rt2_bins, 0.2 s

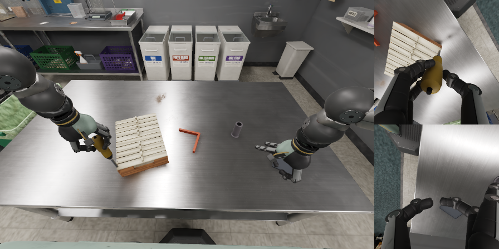R 370 -325 193, 0 0 -100, 95 31 0, 12, tips 0 -16 129, 23 101 131, 0 14 131, -23 103 129. L 417 324 264, 9 -5 -99, -69 72 -10, 30, tips 0 19 144, 23 -12 144, 0 -29 146, -23 -14 145. Base. Camera 132 2 702, 66 1 -75, 2 -100 0

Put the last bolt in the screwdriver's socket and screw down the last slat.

0 128 128 128 128 128 128 231 128 128 128 128 128 128 128 128 128 128 128 128 127 128 125 128 128 128 225 128 128 128 128 128 128 128 128 128 128 128 128 128 128 128
